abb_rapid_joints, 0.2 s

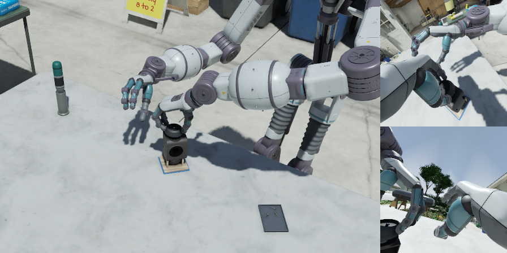R joints 19 21 -8 93 95 -25 -55, 758 -163 212, 61 58 -54, 59 13 80, 84, tips 21 6 153, 34 110 155, 9 110 154. L joints 88 30 -104 91 84 -32 6, 672 -60 169, -10 -9 -99, -54 84 -2, 50, tips 22 -22 153, 34 -91 155, 9 -93 154. Torso joints 564. Base. Camera 1482 913 1112, -54 -59 -60, -76 64 5
T_ROB_R: MoveAbsJ [19.2,21.0,-8.2,92.9,95.5,-25.2,-54.6], vmax, fine, tool0;
T_ROB_R: g_MoveTo 84.1;
T_ROB_R: Set_thumb [21.2,5.5,153.3];
T_ROB_R: Set_index [33.7,110.1,154.6];
T_ROB_R: Set_middle [9.2,110.0,154.4];
T_ROB_L: MoveAbsJ [87.8,30.5,-103.8,91.1,84.2,-32.5,5.9], vmax, fine, tool0;
T_ROB_L: g_MoveTo 49.6;
T_ROB_L: Set_thumb [21.7,-22.0,153.2];
T_ROB_L: Set_index [33.8,-91.4,155.0];
T_ROB_L: Set_middle [8.9,-92.7,154.4];
Set_torso [563.5];
Set_base [0.0,0.0,0.0];

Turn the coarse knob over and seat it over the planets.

T_ROB_R: Set_thumb [21.3,5.3,153.2];
T_ROB_R: Set_index [33.7,110.3,154.6];
T_ROB_R: Set_middle [9.1,110.7,154.4];
T_ROB_L: MoveAbsJ [87.6,30.4,-103.7,90.9,84.8,-32.5,5.4], vmax, fine, tool0;
T_ROB_L: g_MoveTo 34.7;
T_ROB_L: Set_thumb [22.1,-31.9,151.5];
T_ROB_L: Set_index [33.5,-88.1,154.6];
T_ROB_L: Set_middle [8.8,-88.2,153.3];
